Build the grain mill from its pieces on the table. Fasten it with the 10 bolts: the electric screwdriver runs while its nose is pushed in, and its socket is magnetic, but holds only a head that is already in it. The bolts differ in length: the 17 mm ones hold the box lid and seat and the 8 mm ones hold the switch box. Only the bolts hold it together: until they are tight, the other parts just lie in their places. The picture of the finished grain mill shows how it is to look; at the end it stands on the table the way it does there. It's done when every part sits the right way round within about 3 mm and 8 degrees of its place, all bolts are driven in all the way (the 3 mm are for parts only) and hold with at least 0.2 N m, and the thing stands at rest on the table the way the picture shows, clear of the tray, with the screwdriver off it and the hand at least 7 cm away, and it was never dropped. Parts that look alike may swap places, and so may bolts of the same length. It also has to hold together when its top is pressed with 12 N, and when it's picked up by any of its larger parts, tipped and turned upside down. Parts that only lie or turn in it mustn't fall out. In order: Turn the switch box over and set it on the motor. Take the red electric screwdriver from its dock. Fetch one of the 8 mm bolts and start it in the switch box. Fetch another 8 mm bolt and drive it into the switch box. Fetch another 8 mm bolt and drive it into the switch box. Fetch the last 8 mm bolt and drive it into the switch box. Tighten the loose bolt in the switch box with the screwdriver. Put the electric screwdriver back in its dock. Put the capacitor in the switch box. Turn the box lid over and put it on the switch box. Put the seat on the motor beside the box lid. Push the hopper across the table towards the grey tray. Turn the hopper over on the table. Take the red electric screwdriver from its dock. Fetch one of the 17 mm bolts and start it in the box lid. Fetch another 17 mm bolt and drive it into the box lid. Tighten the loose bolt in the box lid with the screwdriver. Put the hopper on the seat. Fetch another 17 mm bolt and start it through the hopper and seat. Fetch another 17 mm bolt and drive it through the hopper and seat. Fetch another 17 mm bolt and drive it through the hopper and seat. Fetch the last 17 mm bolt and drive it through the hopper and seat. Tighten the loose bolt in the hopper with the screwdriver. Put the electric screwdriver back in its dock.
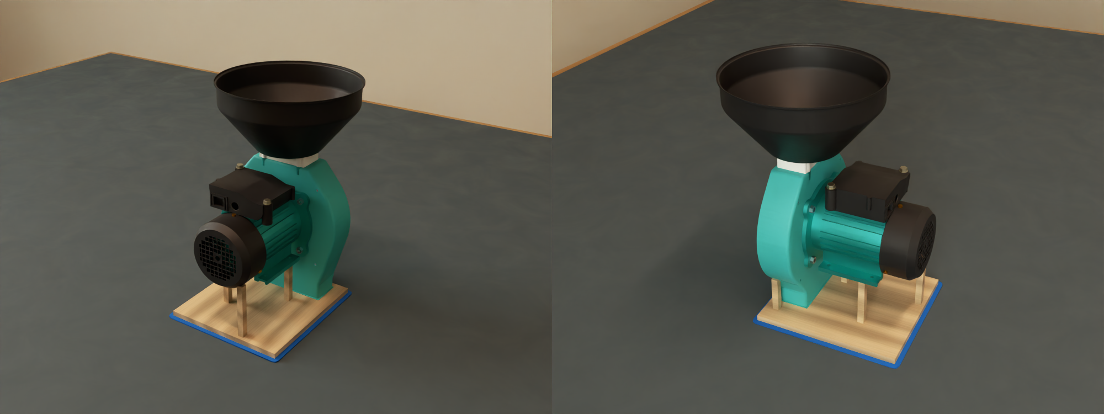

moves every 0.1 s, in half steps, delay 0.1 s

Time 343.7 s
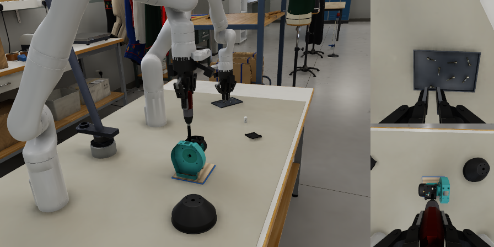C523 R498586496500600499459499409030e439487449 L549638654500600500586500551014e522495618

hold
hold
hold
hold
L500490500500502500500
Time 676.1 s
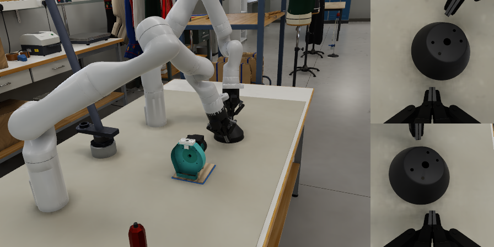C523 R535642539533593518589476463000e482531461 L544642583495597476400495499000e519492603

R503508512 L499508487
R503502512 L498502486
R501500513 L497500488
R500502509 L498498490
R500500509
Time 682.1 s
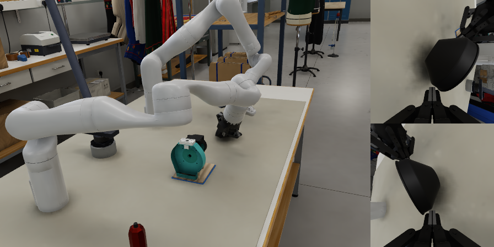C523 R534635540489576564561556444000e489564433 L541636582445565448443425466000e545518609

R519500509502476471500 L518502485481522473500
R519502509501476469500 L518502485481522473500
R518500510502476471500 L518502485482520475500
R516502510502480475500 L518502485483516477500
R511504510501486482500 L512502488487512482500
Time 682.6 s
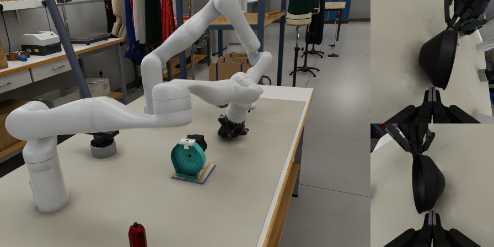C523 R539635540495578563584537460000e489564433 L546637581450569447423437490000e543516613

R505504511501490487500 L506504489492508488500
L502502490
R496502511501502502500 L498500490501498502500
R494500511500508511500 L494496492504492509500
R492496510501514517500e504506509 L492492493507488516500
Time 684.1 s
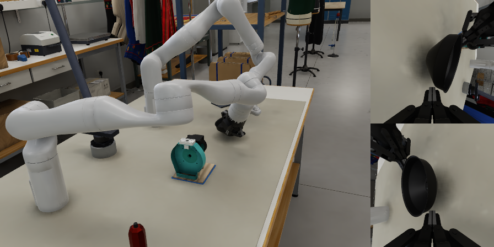C523 R537634540486575565549562439000e490564436 L544634581443564448453423457000e546520607

R488496512498522529500 L490496493518482525500
R490498511497522528500 L489498494519482527500
R490500511497520528500 L488500492519482527500
R490498511498520529500 L490500493520482524500
R492498510497520528500 L490500493518484525500
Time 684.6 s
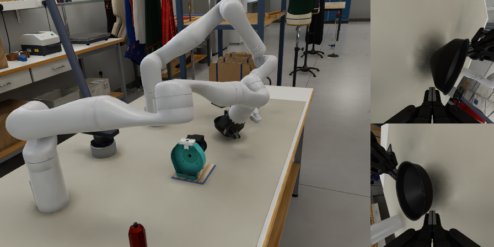C523 R535634540480573566518569430000e491565438 L542633581438559449479425438000e549524603

R492500510498516525500 L492500493516486521500
R493498510497512519500 L492500493512490517500
R493498510499508513500 L495498494508494512500
R496496511501504506500 L496500495503496507500
R498498510501502502500
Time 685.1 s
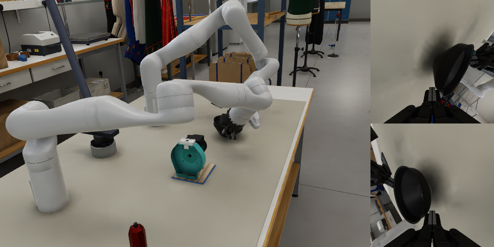C523 R534634540476570567495568427000e491566441 L540633581434556450499432426000e550527600

hold
hold
L499498492
hold
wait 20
R498500510500500491500e498496490 L497500493499500492500
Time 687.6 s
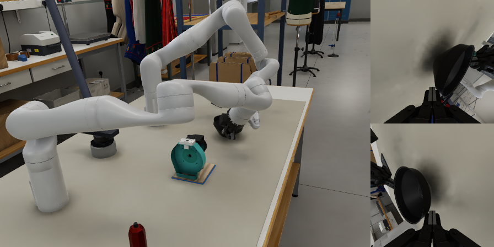C523 R534634541476570567493568427000e491565440 L540633581434555449500433426000e551528600

R498502510498500481500 L497502493496500482500
R498504510497498475500 L497504493493500475500
R498504510497498473500 L498506495494502472500
R495504509496500477500 L499504492495502478500
R497502508499500487500 L499502492497500488500e489482494
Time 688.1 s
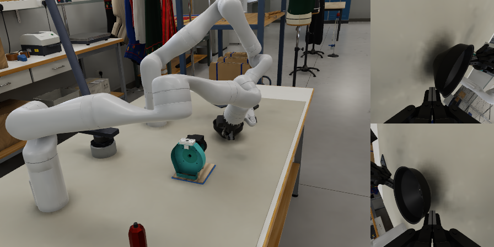C523 R534636541488575565505566425000e489560435 L540635581444565448488431428000e546520601

R499500507 L498504495
R498500505501500497500 L498502496499500498500
R496498502 L498500501
R497496497 L499500503
R499498492 L501500506
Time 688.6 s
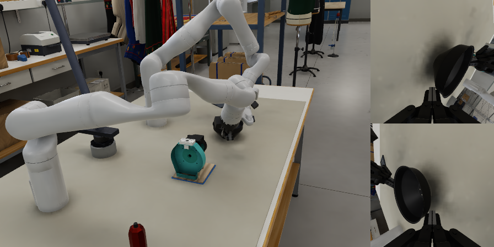C523 R533636541492576564507565424000e488558433 L540636582447566447486431429000e545518601

R499498487 L502500510
L502500510
hold
R500500500
hold
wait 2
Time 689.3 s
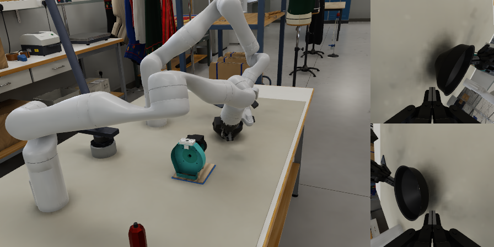C523 R533636539492576565508565425000e488557431 L540636583447566447486431429000e545519602

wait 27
R499494498 L499494503
R498482490 L500482509
R497462484 L501464513
R499440483e490470487 L504446514
R497426484 L506438517502500499500
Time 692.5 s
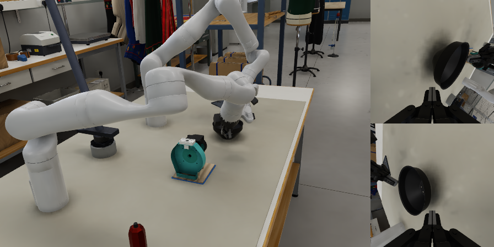C523 R532631537492576565507565425000e487555430 L540631585447566447486431429000e544516603

R496420476496500500500 L505446531508496499500
R489422461494500501500 L505466550515490500500
R481420447492500501500 L506492576526482499500
R477426434489502500500 L508510595534476498514
R471436425487502501500e458440464 L509516603536474497509e485484500
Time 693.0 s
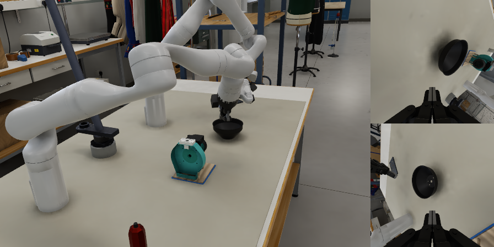C523 R529610527492579561507561421000e480540425 L542622598453574452492443419000e536507605

R468454416487502501500 L511518607535472495500
R466474406487500501500 L511518607536472492500
R464482402487500501500 L512514609535472491500
R463490398487502501500e447468445 L509514603533470491500
R464490396489502500500 L509514603533468490500
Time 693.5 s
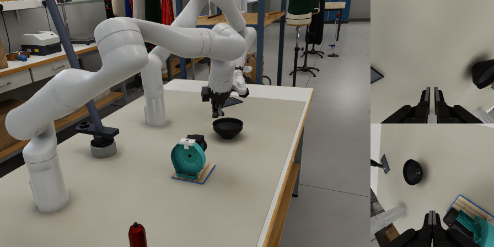C523 R520600503493585551505552415000e467525413 L544626626468589468513470405008e532503607

R464492396487502501500 L511514602532468488500e495494502
R465492397487502501540 L512514604531468486500
R464492402487502501540 L512516604528468485500
R464492400487502501540e443476462 L512516604528466483500
R462490401487502501540 L513516602525466482500
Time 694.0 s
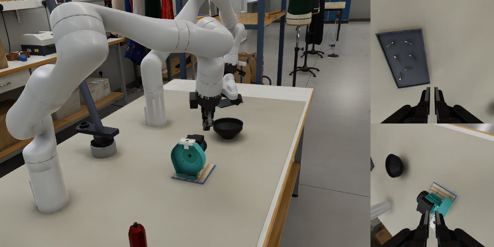C523 R510598474495591541503542409032e448516398 L547631655488599487543494410008e531502612

R463492398487502499520 L511518592523468483500
R464494400488502499500e440480470 L506522572518474487500e509510516
R465494397489502500500 L504526547511484491500
R465492399487502501500 L501528522506494495500
R465488399487502501500e443482482 L501524506
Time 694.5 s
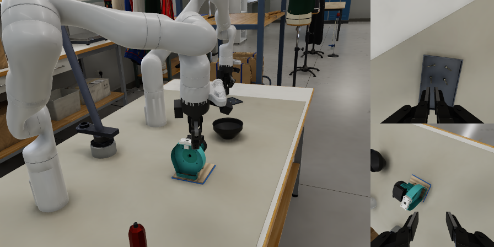C523 R501596449496594533501533406052e435511391 L549636672499600499559500419008e533504616

R464488396487502499500 L503514497
R463488394487502499500e441488481
R463490398487502501500
R463492394487504501500
R462490396488502499500
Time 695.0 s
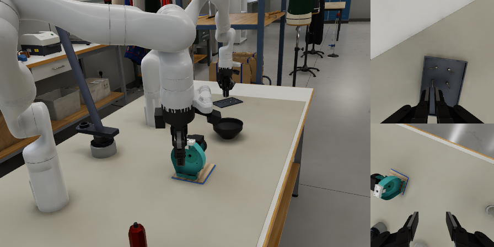C523 R491593422497598522499522402052e419507386 L549638671500600500559500419008e534505617

R463490398488502499500e447494489
R458492398487502499500
R460492397487502499500e452498491
R460492397487504499500
R463492398489504500500
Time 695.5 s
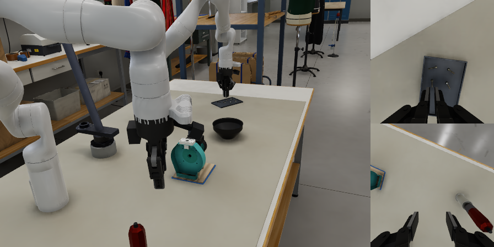C523 R481590395499599511497511401052e405505384 L549638671500600500559500419008e534505617

R463490398488502499500e464502492
R465494404488502499500
R471500421489502500500
R482506445491502500500
R490514469e491510491
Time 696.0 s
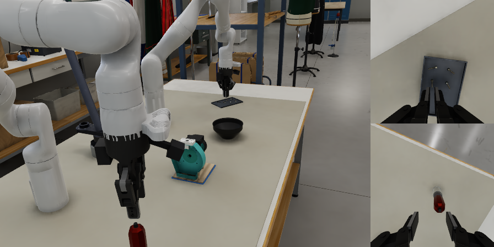C523 R472589371500600502495502400052e395505382 L549638671500600500559500419008e534505617

R497518488
R499512498
R500504500
hold
hold
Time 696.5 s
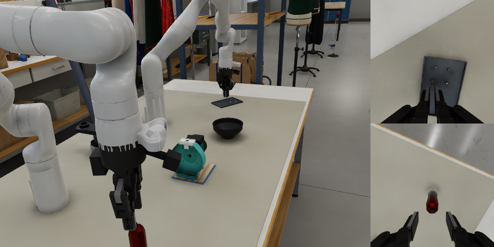C523 R471592368500600501495501400052e394507380 L549638671500600500559500419008e534505617

hold
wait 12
R500504500
R502516499
R502534499
R500554500
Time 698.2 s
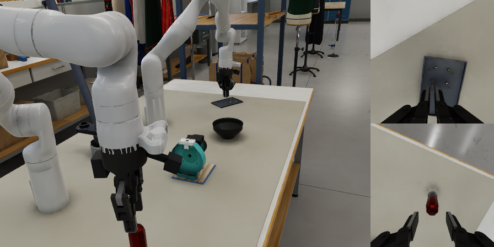C523 R472594368500600501495501400052e394507380 L549638671500600500559500419008e534505617

R500564500
R500564500e504526479
R500552500
R500538500
R500522500
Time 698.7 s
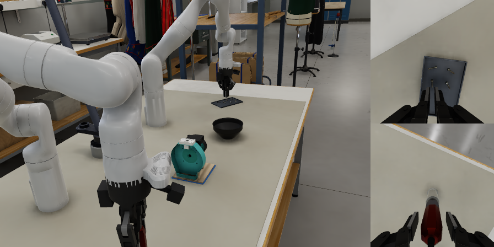C523 R472609368500600501495501400052e395513375 L549638671500600500559500419008e534505617

hold
hold
R500500500
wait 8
R500500500500500500460
R500500500500500500460
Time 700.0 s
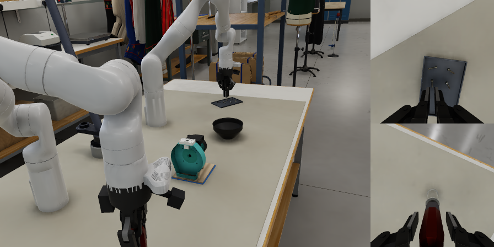C523 R472611368500600500495500400052e395514375 L549638671500600500559500419008e534505617

R500500500500500500460
R500500500500500500464
hold
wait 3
R500494500
R500482500
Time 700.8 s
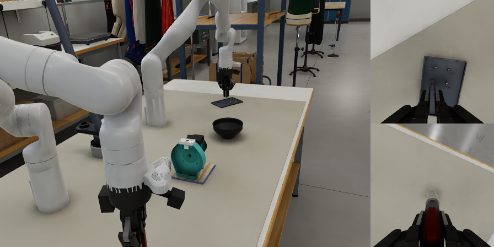C523 R472611368500600500495500400030e395514375 L549638671500600500559500419008e534505617

R498460501
R500436500e495478518
R501420502
R503414501
R502412499e502474523
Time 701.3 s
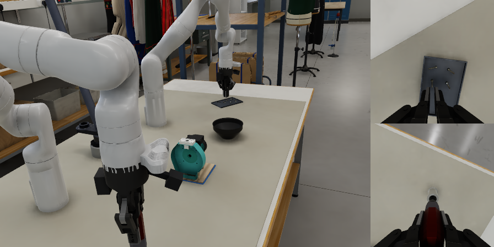C523 R471600369500600500495500400030e394509378 L549638671500600500559500419008e534505617

R502410499
R500416500
R500426500
R498440501
R498454501
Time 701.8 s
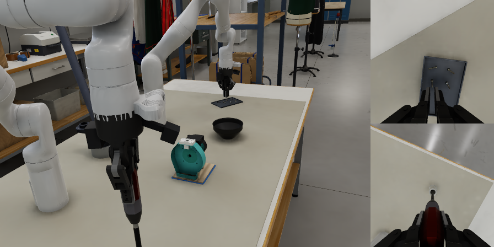C523 R472578369500600501495501400030e395502385 L549638671500600500559500419008e534505617

R500472500
R500488500e503504497
hold
R500500500
hold
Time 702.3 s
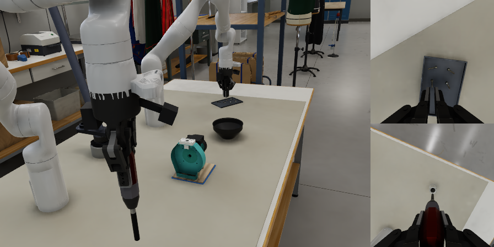C523 R471571369500600500495500400030e395501386 L549638671500600500559500419008e534505617

hold
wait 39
L500502500500498500500
L499514498500496500500
L497524499500494500500
L496526500
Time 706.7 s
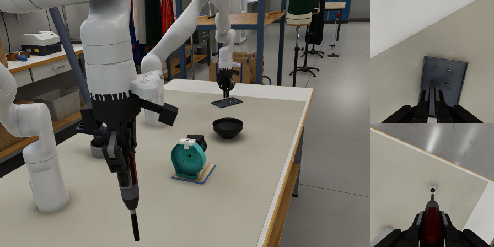C523 R471571369500600500495500400030e395501386 L549640671500600500561500420008e534506617

L496522500
L499520498
L499514498
L500506500
hold
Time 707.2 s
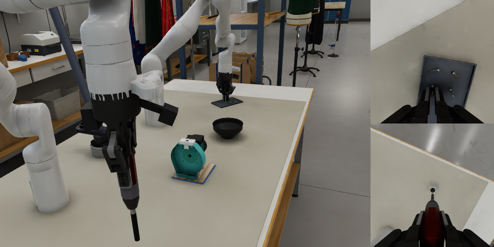C523 R471571369500600500495500400030e395501386 L549645671500600500562500421008e537509619

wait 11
L500504500500498500495
hold
hold
hold
hold
hold
hold
hold
hold
hold
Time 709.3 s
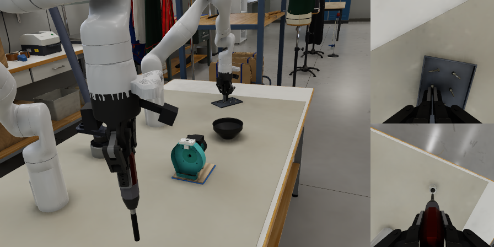C523 R471571369500600500495500400030e395501386 L549645671500600500562500422002e537509619

L499502498
L499490498
L500476496
L502466499
L500472500
L498484501
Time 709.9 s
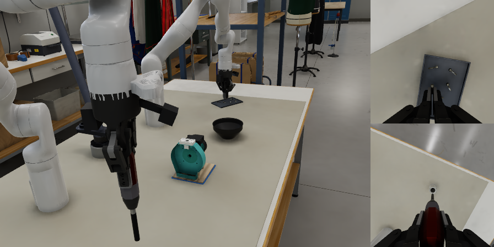C523 R471571369500600500495500400030e395501386 L548640671500600500562500422002e535506618

hold
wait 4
L500498500
R502490505500502500500 L502486499500502500500
R503480516500504500500 L502470495498504501500e491490484
R505480546500508500500 L501464473495516504500
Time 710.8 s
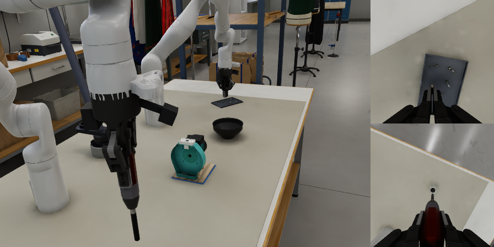C523 R471571369500600501494501400030e395501387 L548638671500600500562500421002e533505617

R509488577500514500500 L497468444492530510500
R510494599498518501500 L499478419487542515500
R507494602500520500500e497464547 L499484406482552519500
R508496604500520500500 L499490400480556518500
R508496606502520499500 L499486400477554517500
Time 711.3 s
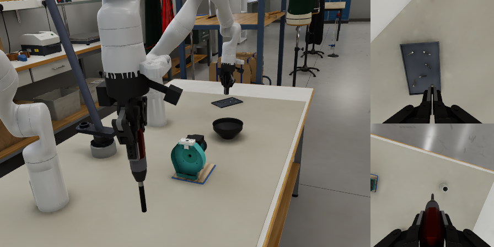C523 R473568389500600500481500402030e395493397 L548630656490599492537496407002e530501609

R510494610502518499500e508468551 L499486400473552514500
R509494608500518500500 L500486397473554512500
R508492606500520500500 L500490399470552511500e509508485
R510490605500520500500 L500490399467552510500
R512494604502520499500e518482545 L499490400467550509500
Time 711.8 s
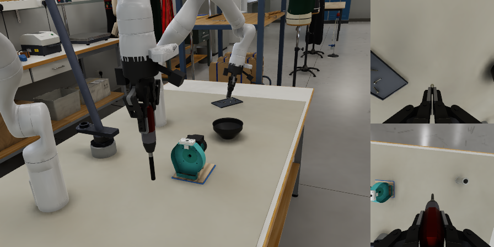C523 R476567417500600500464500407030e397484411 L548626630471594480490477403002e530501604

R512494609502518499500 L499490402466548507500
R512494609502518499500 L500490399463546506500
R513494606500518500500 L498488398460546505500
R513496606500520500500e534494535 L494486400458544504500
R513496611500520500500 L489486404457544502500
